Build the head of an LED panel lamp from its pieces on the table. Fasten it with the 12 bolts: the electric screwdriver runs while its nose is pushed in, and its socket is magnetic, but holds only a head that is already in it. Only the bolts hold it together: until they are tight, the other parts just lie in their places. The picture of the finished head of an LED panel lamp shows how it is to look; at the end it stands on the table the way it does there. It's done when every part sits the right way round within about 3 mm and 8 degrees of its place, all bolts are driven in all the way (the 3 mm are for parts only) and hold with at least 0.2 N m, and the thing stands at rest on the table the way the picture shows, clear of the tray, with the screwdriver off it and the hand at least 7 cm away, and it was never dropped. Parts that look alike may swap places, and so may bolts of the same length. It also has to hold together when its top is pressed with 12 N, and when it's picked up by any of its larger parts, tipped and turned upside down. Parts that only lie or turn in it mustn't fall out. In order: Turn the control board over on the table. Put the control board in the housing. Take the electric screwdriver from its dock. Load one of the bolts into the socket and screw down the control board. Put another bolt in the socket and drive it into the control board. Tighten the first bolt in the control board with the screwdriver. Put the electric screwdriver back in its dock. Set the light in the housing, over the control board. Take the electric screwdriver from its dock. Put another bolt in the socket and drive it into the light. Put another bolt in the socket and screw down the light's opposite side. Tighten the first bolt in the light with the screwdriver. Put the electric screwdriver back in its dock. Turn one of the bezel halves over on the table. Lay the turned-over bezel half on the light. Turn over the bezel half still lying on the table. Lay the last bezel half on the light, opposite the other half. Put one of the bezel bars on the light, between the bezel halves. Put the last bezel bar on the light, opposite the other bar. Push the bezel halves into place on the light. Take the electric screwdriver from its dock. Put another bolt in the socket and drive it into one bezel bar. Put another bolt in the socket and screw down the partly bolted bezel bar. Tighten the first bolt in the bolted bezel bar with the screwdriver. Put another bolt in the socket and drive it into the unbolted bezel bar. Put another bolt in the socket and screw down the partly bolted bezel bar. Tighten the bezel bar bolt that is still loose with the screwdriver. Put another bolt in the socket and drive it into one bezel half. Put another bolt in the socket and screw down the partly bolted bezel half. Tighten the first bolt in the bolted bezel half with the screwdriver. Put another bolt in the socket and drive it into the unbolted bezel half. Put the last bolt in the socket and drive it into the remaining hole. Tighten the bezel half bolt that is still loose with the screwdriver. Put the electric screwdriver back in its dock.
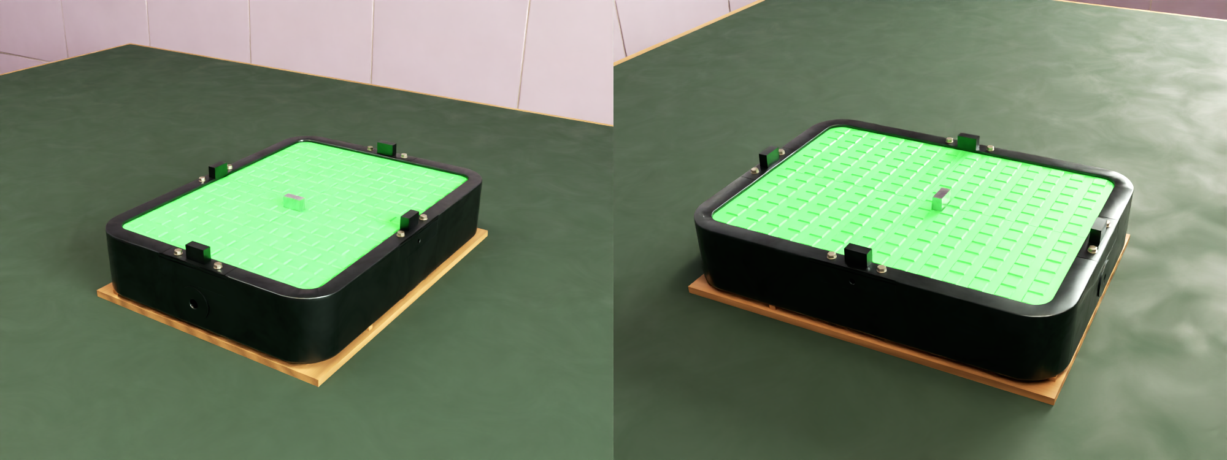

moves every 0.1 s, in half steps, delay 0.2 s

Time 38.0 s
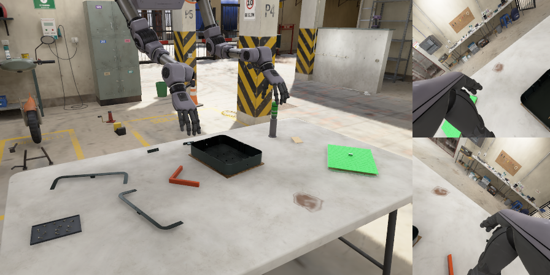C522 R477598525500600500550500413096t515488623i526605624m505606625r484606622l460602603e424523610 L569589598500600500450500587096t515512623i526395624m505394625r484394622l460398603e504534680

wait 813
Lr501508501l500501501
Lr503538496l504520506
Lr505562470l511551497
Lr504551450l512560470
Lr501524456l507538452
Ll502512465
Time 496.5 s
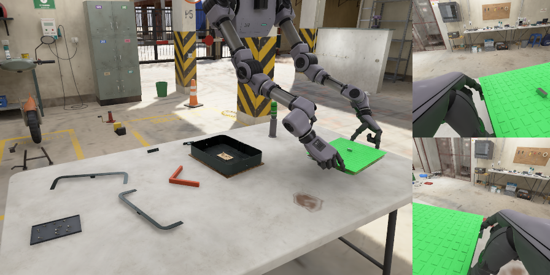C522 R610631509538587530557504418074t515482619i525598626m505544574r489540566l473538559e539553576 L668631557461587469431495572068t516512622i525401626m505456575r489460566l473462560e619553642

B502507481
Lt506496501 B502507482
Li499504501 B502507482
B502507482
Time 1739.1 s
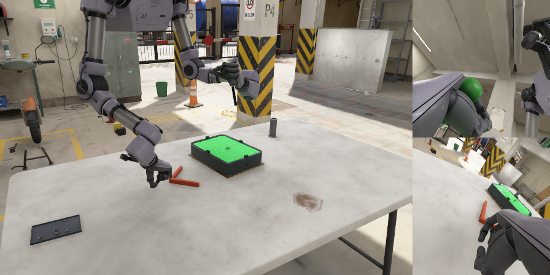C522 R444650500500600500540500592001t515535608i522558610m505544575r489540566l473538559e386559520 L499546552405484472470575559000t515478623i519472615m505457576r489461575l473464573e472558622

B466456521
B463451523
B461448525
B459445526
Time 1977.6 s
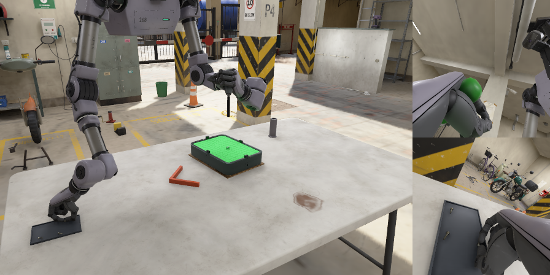C522 R373662461497600501401497511000t516537608i522556609m505544574r489540566l473538559e381561517 L499549532402484491482574565000t515478623i519472614m505457576r489461574l474464572e487562606

Ri500505501
R500500502t500496502
R500502502
Ri500499500
hold
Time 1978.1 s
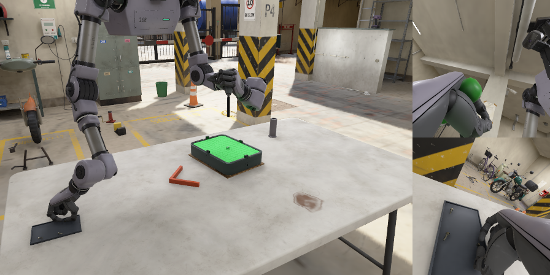C522 R373662462497600501401497511003t516534608i522561610m505544574r489540566l473538559e381561517 L499549532402484491482574565000t515478623i519472614m505457576r489461574l474464572e487562606

Rt500501500i500498499
Rt500503499i500498498m500500497r500500498l500500498
Rr500500497
Rm500500497r500500497l500500497
Rm500500497r500500497
Rr500501498l500501498 Li499515487
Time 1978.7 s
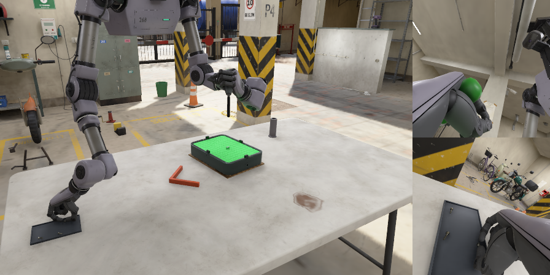C522 R373662462497600501401497511000t516537607i522558608m505544571r489540563l473538557e381561517 L499549532402484491482574565000t515478623i519472614m505457576r489461574l474464572e487562606

Rm500500498
Rt499498501i500500502m500500505r500499505l500500504
Rr500499505 Li499515487
hold
hold
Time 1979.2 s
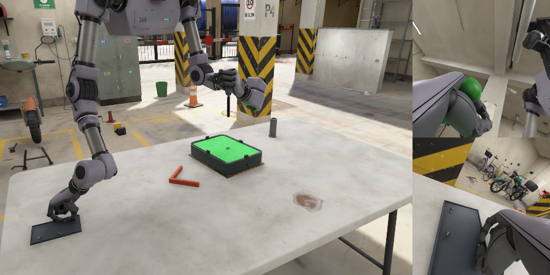C522 R373662462497600501401497511000t516536608i522558609m505543572r489540564l473538558e381561517 L499549532402484491482574565000t515478623i519472615m505457576r489461574l474464572e487562606

Rt500499501
Rt500498501i500501501
hold
hold
hold
Ri500501500
hold
hold
Rt500498501
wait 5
Rt500498502
hold
hold
R501502502
hold
R501500502
Rt499502501i499496500
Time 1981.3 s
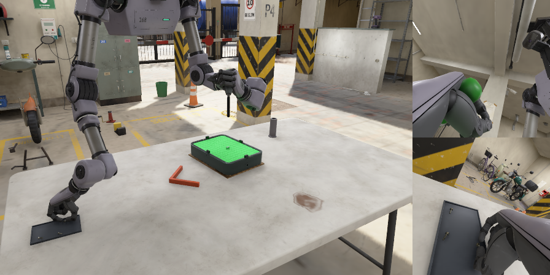C522 R373662462497600501401497511001t516535608i522559610m505544574r489540566l473538560e381561518 L499549532402484491482574565000t515478623i519472614m505457576r489461574l474464572e487562606

R500502500t499505500i499495500
Ri499495500
R500502500t500504500i499495500
Rt500503500
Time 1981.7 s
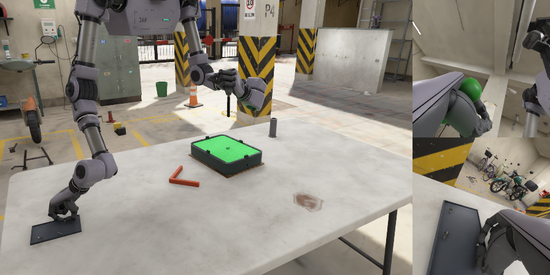C522 R373662462497600501401497511000t515539608i521554610m505544574r489540566l473538560e381561518 L499549532402484491482574565000t515478623i519472614m505457576r489461574l474464572e487562606

Rt500503500
Rt501501499i500498498
Rt501503497i500495496m500500497r500500497l500500497
hold
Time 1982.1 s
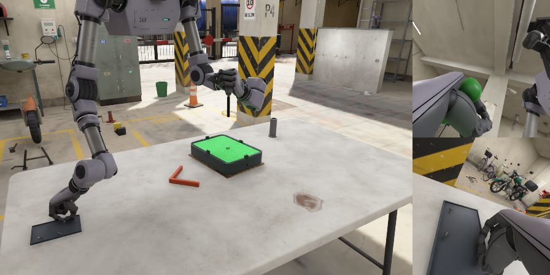C522 R373662462497600501401497511000t515540609i521552610m505544574r489540566l473538560e381561518 L499549532402484491482574565000t515478623i519472614m505457576r489461574l474464572e487562606

Rt501504498m500500497r500500497
Rt501503499i500496498m500500497r500500497l500500498
Rm500500497l500500498
Rm500500497r500500497l500500498
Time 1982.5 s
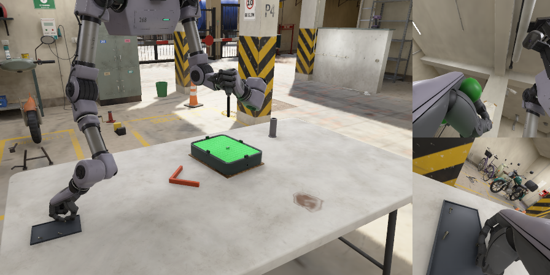C522 R373662462497600501401497511000t515540607i521551609m505544570r489540562l473538556e381561518 L499549532402484491482574565000t515478623i519472614m505457576r489461574l474464572e487562606

Rm500500497r500501498l500501498
Rm500500497
Rr500501499l500501499
Rr500501499
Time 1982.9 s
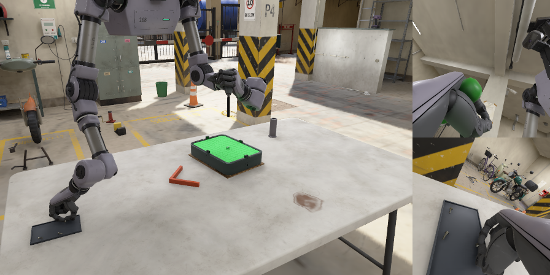C522 R373662462497600501401497511000t515540607i521551609m505544566r488541559l473539554e381561518 L499549532402484491482574565000t515478623i519472614m505457576r489461574l474464572e487562606

hold
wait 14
R500498500
R500494500
R500490500
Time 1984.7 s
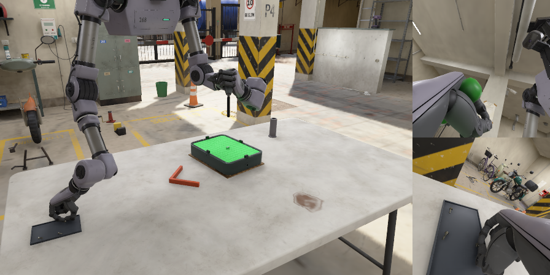C522 R373662462497600501401497511000t515540608i521551609m505544565r488542558l473539553e381561518 L499549532402484491482574565000t515478623i519472614m505457576r489461574l474464572e487562606

R500484500
R500480502
R498480501
R500482500 Lt505481496
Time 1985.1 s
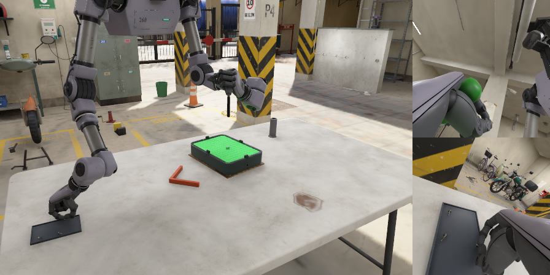C522 R373658462497600501401497511000t515540608i521551609m505544565r488542558l473539553e377561519 L499549532402484491482574565000t515478623i519472614m505457576r489461574l474464572e487562606

R500486500
hold
hold
hold
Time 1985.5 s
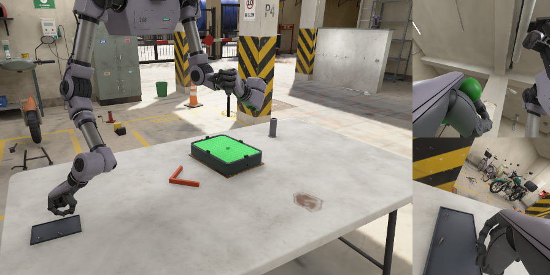C522 R373655462497600501401497511000t515540608i521551609m505544565r488542558l473539553e374560520 L499549532402484491482574565000t515479623i519472614m505457576r489461574l474464572e487562606

hold
hold
hold
hold
hold
Li499515487
hold
hold
Lt504481496i499515487
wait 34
Rt502503499
hold
hold
Ri500496497
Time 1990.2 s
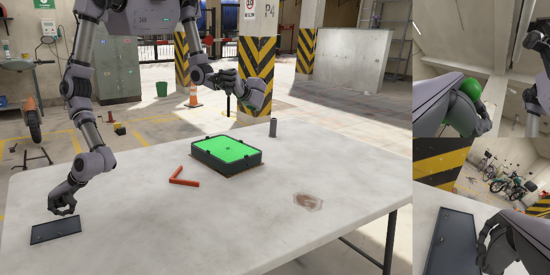C522 R373656462497600501401497511000t515540608i521551609m505544565r488542558l473539553e375560520 L499549532402484491482574565000t515478623i519472614m505457576r489461574l474464572e487562606

hold
hold
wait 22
R502496500
R504490501
